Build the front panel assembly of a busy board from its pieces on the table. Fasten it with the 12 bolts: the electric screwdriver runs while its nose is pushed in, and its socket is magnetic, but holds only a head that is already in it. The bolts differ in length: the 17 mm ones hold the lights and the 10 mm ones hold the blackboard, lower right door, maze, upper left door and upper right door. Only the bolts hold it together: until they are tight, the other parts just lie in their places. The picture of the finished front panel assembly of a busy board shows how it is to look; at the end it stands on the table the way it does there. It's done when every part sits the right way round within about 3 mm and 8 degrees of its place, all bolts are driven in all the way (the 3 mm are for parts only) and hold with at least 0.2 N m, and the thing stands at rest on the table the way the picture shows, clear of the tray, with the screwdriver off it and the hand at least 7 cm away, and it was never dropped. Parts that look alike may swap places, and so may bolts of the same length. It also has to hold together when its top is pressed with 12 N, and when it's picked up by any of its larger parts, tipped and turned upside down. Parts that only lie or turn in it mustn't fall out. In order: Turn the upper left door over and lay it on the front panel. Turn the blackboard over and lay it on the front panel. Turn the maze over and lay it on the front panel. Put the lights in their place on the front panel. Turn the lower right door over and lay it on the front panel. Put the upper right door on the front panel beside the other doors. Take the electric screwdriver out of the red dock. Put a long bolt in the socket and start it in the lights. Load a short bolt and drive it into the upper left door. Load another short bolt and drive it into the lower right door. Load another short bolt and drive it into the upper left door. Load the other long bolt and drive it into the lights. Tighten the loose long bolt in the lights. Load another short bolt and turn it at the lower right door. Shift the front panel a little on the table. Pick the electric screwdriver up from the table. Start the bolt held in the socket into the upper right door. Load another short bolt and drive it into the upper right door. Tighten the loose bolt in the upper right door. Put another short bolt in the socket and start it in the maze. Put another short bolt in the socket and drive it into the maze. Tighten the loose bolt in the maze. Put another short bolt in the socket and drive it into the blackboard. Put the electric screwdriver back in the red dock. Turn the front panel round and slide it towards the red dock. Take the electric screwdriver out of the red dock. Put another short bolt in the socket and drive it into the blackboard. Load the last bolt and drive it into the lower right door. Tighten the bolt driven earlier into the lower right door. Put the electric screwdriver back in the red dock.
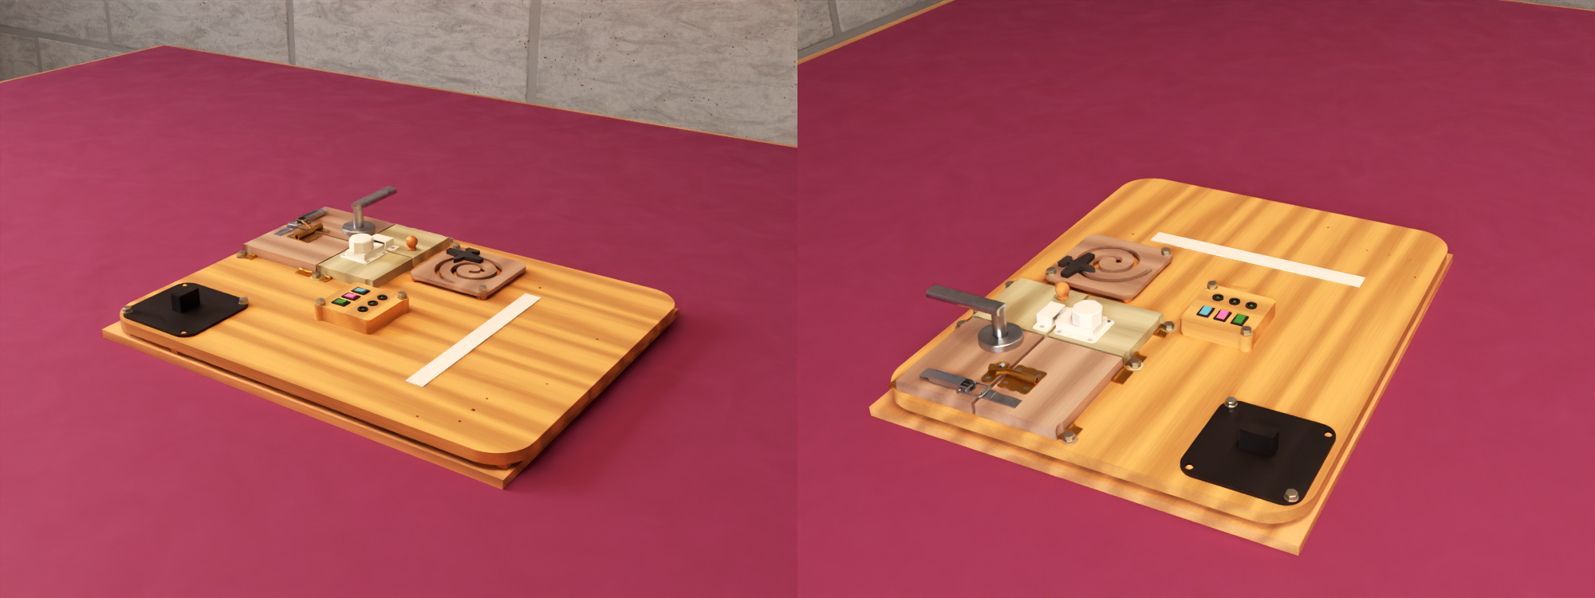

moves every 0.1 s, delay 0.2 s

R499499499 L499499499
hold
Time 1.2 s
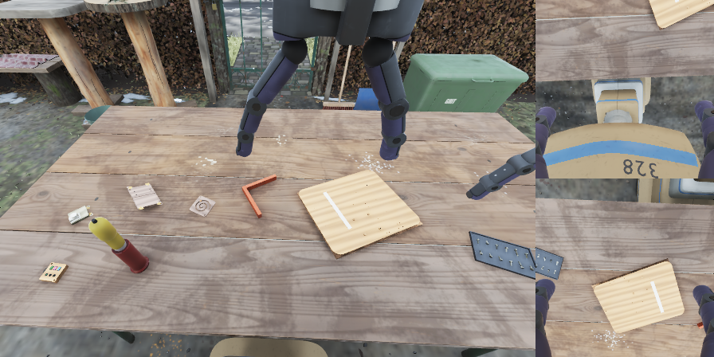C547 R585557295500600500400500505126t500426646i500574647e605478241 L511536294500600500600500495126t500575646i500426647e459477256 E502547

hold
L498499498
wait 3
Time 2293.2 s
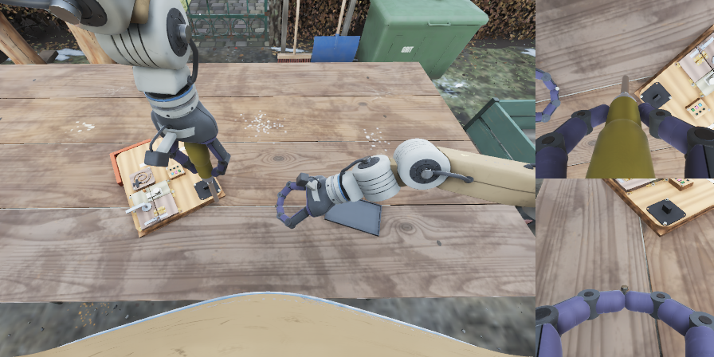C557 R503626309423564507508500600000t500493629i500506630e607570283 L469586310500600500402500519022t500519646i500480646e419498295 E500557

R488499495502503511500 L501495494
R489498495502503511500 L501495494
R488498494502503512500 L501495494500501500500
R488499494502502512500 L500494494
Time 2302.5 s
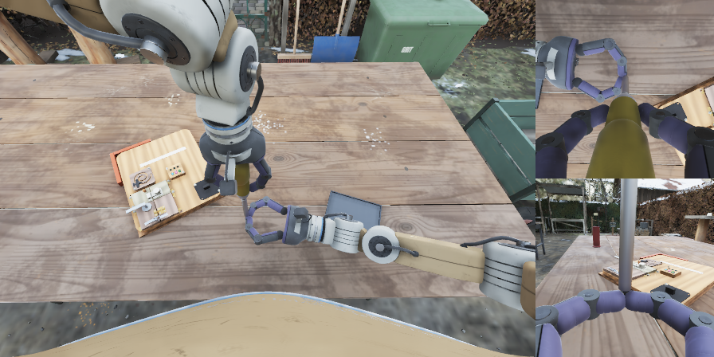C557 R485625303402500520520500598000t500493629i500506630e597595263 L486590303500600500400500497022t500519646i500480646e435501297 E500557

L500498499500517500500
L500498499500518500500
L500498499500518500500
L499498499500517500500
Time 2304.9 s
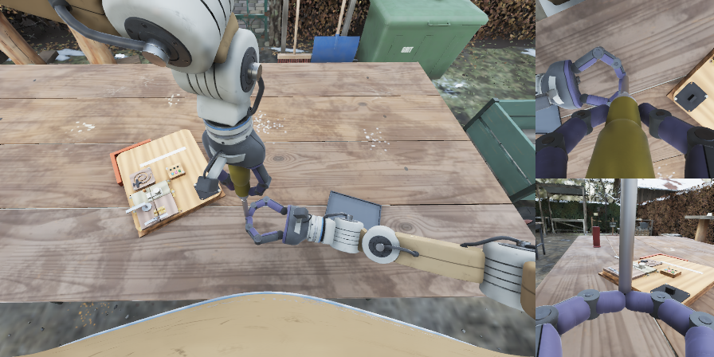C557 R485624303402500520520500598000t500493629i500507630e597595263 L486590303500600500404500527022t500519646i500480646e435500297 E500557

R500499499 L500498498500482500500
L500498498500482500500
L500498498500483500500e501500500
L500498499500483500500
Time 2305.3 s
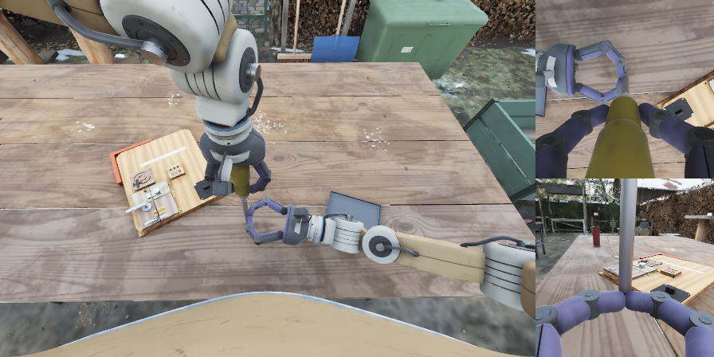C557 R485625303402500520520500598000t500493629i500507630e597595263 L486590303500600500400500501022t500519646i500480646e435502298 E500557

L499498499500482500500
L499498499500482499500
Rt500503499i500493495 L499498499500484499500
Ri500493496 L499497499500491500500
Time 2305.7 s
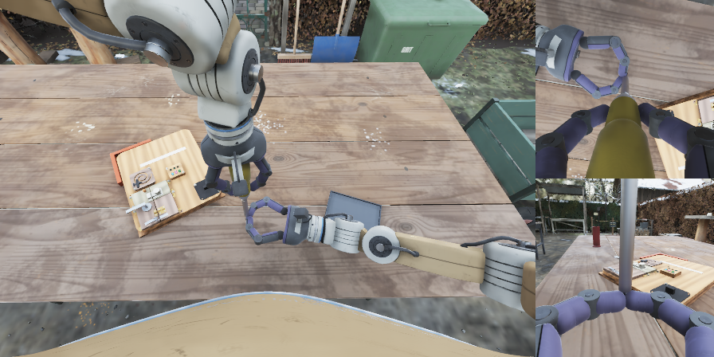C557 R485625303402500520520500598000t500494628i500506630e597595263 L486590303499600500403500474022t500519646i500480646e435502298 E500557

L499497499500497500500
Rt500502500i500496498
Rt500501500i500497498 L499497499
hold
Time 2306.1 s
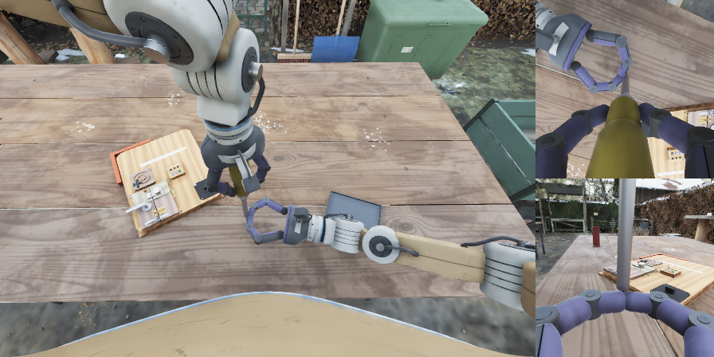C557 R485625303402500520520500598000t500494628i500505629e597595263 L486590303500600500408500460022t500519646i500480646e435503298 E500557

L500497499
L500497498
hold
hold
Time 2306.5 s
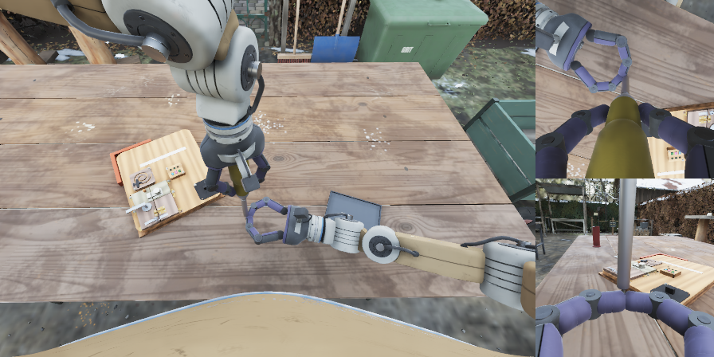C557 R485625303402500520520500598000t500494628i500505630e597595263 L486589303500600500408500460022t500519646i500480646e435503298 E500557

Rt500502500i500495498 L499498499
Rt500503499i500495497
Ri500494497
Rt500502500i500496498 L500499500
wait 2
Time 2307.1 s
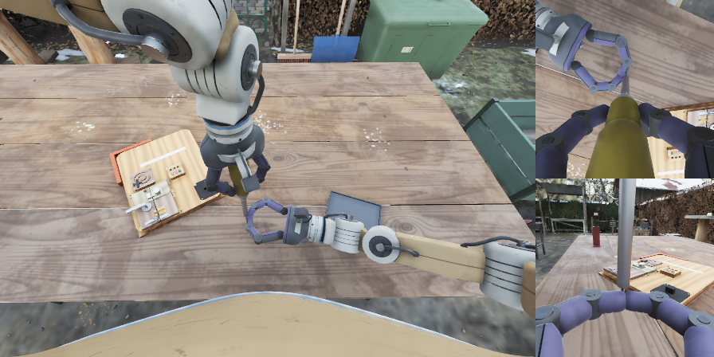C557 R485625303402500520520501598000t500494629i500505630e597595263 L486589303500600500408500460022t500519646i500480646e435502298 E500557

L500499499
Rt500502499 L500499498
hold
L499498498
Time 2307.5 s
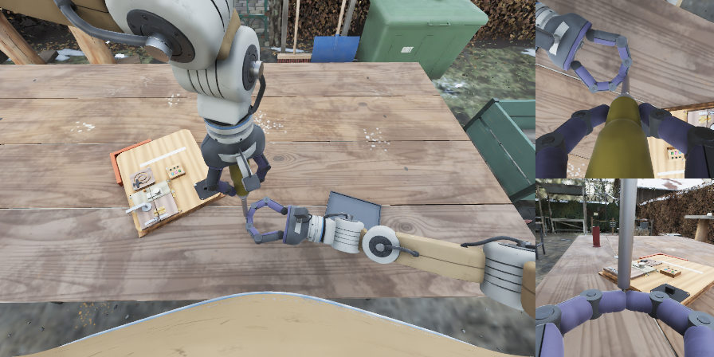C557 R485625303402500520520500598000t500495629i500505630e597595263 L486590303499600500408499460022t500519646i500481646e435503298 E500557

L498498499
hold
Ri500494497 L499498500
Ri500495497
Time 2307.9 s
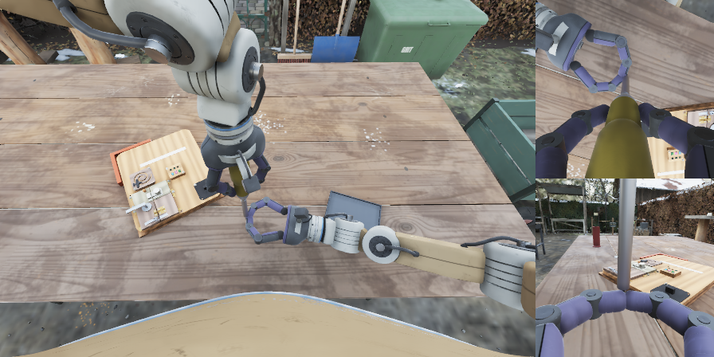C557 R485625303402500520520500598000t500495629i500505630e597595263 L486590303499600500408499460022t500519646i500480646e435503298 E500557

L500499498
L500499498
hold
hold
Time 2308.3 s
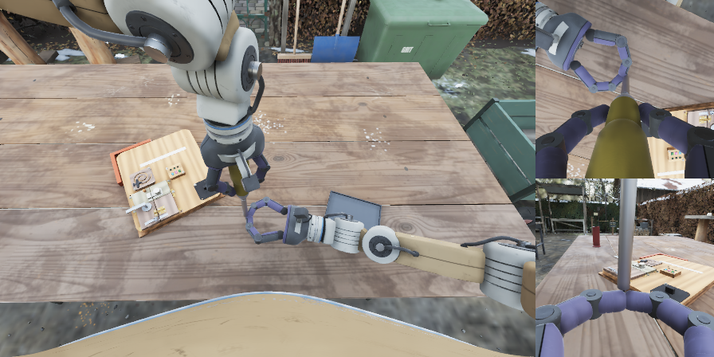C557 R485625303402500520520501598000t500495629i500505630e597595263 L486590303499600500408499460022t500519646i500480646e435503298 E500557

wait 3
L500498499500505499500
L500498499500512499500
L500498499501516499500
L500499499501518499500
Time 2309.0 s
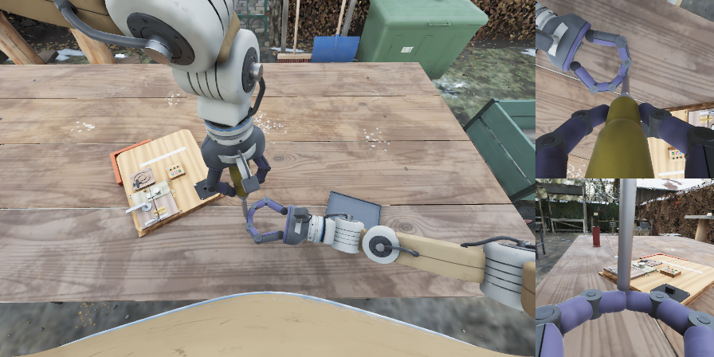C557 R485625303402500520520500598000t500495629i500505630e597595263 L486590303500600500407499463022t500519646i500481646e435503298 E500557

L499499499500518499500
L499498499500518499500e500496497
L500498499500518499500
L500498499500518499500
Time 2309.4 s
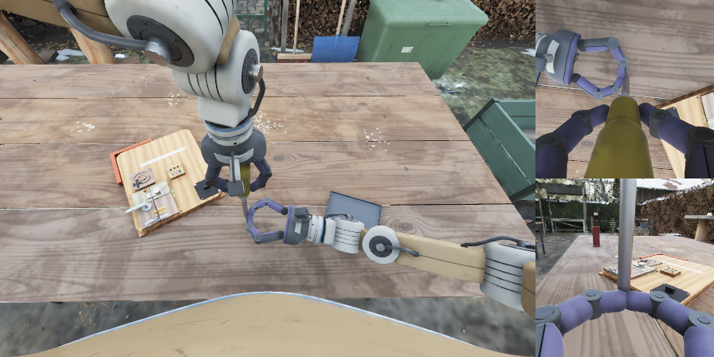C557 R485625303402500520520500598000t500495629i500505630e597595263 L486590303500600500401500488022t500519646i500481646e435502298 E500557

L499498499500494499500
R499499499t500503499i500494497
Rt500503498i500493496
Rt500504498i500492496
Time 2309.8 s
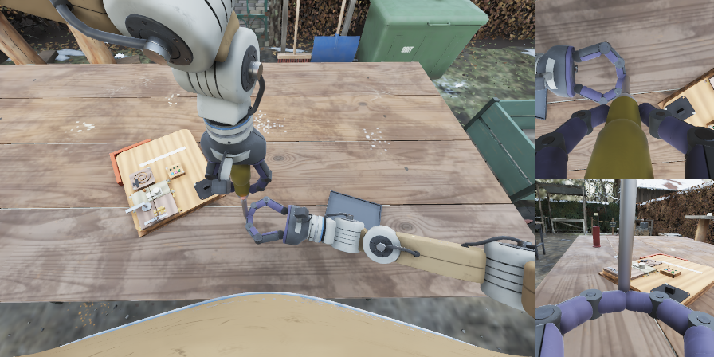C557 R485624303402500520520500598000t500495629i500505630e597595263 L486590303500600500400500501022t500519646i500481646e435501297 E500557

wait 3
Rt500501499i500496497
R500499499t500496500i500503499
Rt500491501i500508500
Ri500508500
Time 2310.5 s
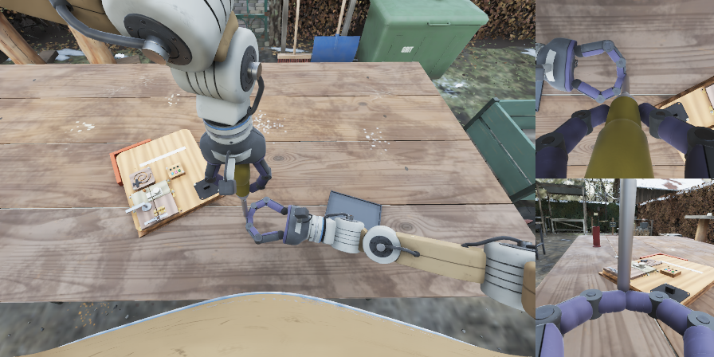C557 R485624303402500520520501598000t500495629i500505630e597595263 L486590303500600499400500496022t500519646i500481646e435501297 E500557

Ri500506501 L499497499
L499496499
L499493499
L500491498
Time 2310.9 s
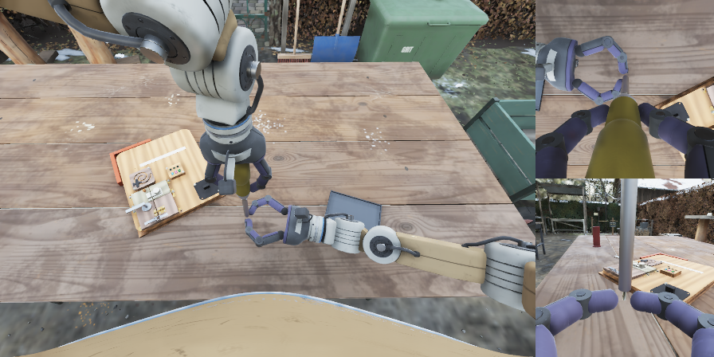C557 R485624303402500520520501598010t500486630i500513630e597595263 L486589303500600500400500496022t500519646i500480646e435501297 E500557

L500492498
L499493499500500501500
hold
L499497499
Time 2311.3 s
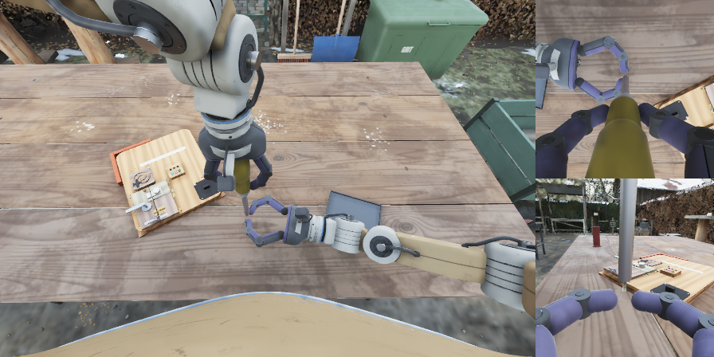C557 R485624303402500520520500598011t500486630i500513631e597595263 L486587303500600500400500496022t500519646i500480646e435500297 E500557

hold
hold
hold
hold
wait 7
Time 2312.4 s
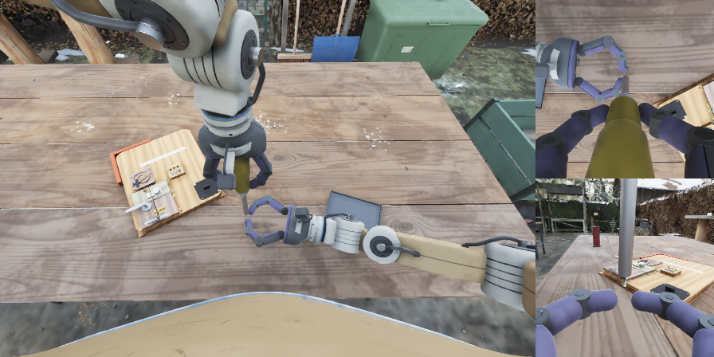C557 R485624303402500520520500598011t500486630i500513631e597595263 L486586303499600499400499496022t500519646i500480646e435499296 E500557

hold
hold
hold
hold
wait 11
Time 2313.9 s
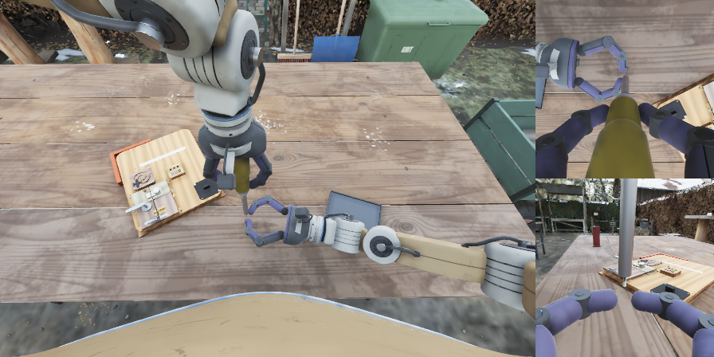C557 R485624303402500520520500598011t500486630i500513631e597595263 L486586303499600499400499496022t500519646i500480646e435499296 E500557

hold
hold
hold
hold
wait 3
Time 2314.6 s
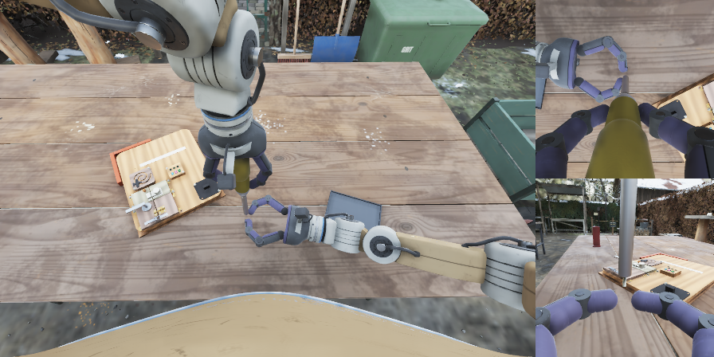C557 R485624303402500520520500598011t500486630i500513631e597595263 L486586303499600499400499496022t500519646i500480646e435499296 E500557

hold
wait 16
R500499499
R502499499 L499496499
R509498498501500499500 L498494499
